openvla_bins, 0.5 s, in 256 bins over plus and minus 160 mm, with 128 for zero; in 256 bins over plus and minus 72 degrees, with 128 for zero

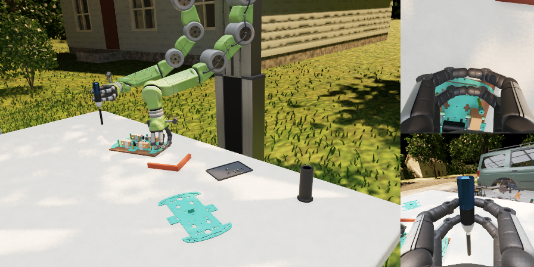R -477 -176 1561, -27 34 -90, -96 -2 28, 21, tips 18 -19 145, 18 18 144, -18 18 145, -18 -18 145. L -159 66 1450, 16 94 30, -29 33 -90, 0, tips 18 7 129, 18 -6 128, -18 -6 129, -18 7 129. Base. Camera 550, -5 -94 -33

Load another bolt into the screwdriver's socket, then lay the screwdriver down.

128 128 128 128 128 128 12 128 128 128 128 128 128 128 128 128 128 128 128 123 127 129 128 128 128 0 128 128 128 128 128 128 128 129 128 128 127 127 128 128 128
